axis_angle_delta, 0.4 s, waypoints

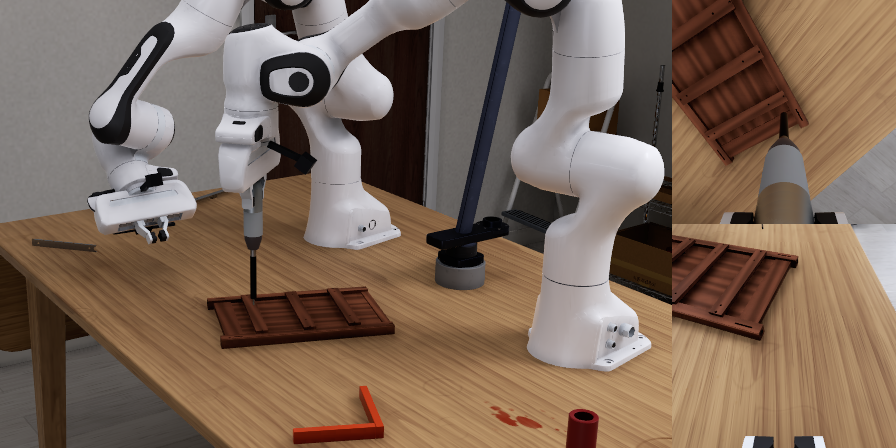R 529 -289 108, 0 80 -60, 100 -3 -3, 11. L 500 35 264, -1 0 -100, 76 65 -1, 32. Camera 1359 1529 774, -54 -78 -31, -83 56 2

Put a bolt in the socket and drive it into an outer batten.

right position: -2.6 -9.1 0.0; rotation: -1.00 0.07 -0.04 13.5
left position: -1.1 1.0 -2.2; rotation: 0.12 0.01 0.99 4.4; gripper: 0.0
